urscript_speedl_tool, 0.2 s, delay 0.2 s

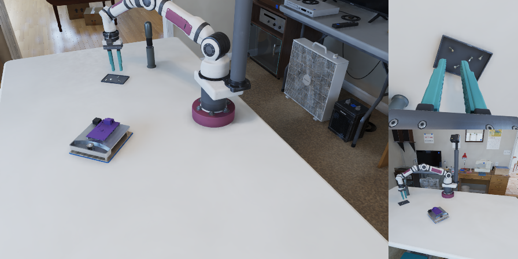R -362 656 1397, 3 100 -2, -100 3 -1, 24. Camera 721, 0 59 81, 100 0 0

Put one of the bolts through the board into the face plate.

speedl(in_tool([0.003, -0.001, 0.009, 0.03, 0.01, 0.99]), a=5)
rq_move(177)
